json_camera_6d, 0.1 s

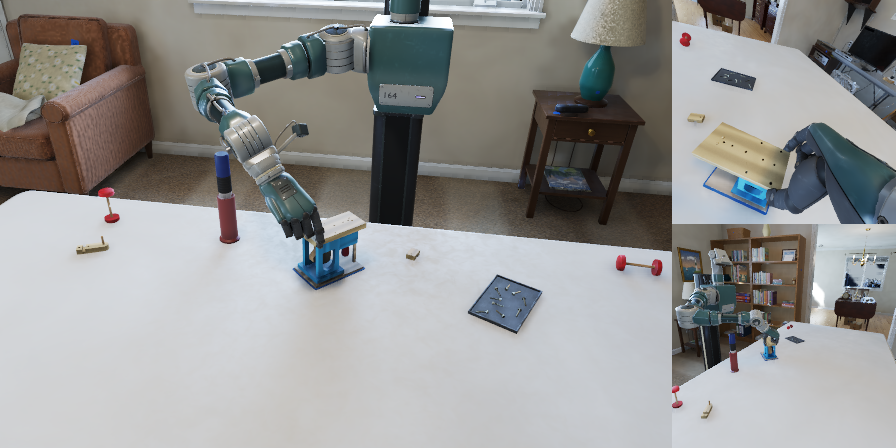R -51 23 1056, 22 75 63, 57 42 -70, 34, tips 15 12 124, 15 78 126, 6 44 66, -10 42 59, -21 41 53. Base. Camera 662, 1 -86 -51
{"arm": {"position": [-0.051, 0.023, 1.056], "rotation": [0.790, -0.512, 0.337, 0.573, 0.424, -0.701], "gripper": 0.034, "thumb": [0.015, 0.012, 0.124], "index": [0.015, 0.078, 0.126], "middle": [0.006, 0.044, 0.066], "ring": [-0.010, 0.042, 0.059], "little": [-0.021, 0.041, 0.053]}, "base": [0.000, 0.000, 0.000]}

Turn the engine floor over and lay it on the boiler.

{"arm": {"position": [-0.051, 0.023, 1.056], "rotation": [0.790, -0.512, 0.337, 0.573, 0.425, -0.701], "gripper": 0.039, "thumb": [0.015, 0.008, 0.124], "index": [0.015, 0.082, 0.126], "middle": [0.006, 0.044, 0.066], "ring": [-0.010, 0.042, 0.059], "little": [-0.021, 0.041, 0.053]}, "base": [0.000, 0.000, 0.000]}
